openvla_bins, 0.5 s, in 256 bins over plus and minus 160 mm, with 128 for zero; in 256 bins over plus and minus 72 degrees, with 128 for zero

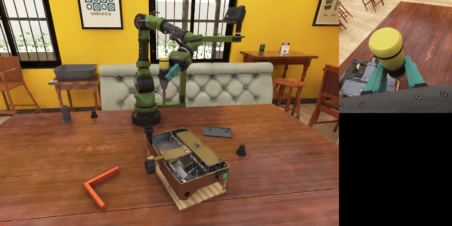R -20 -144 795, -60 74 -30, -70 -30 65, 37. Camera 535, 1 -91 -42

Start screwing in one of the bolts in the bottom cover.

189 173 120 128 118 124 74
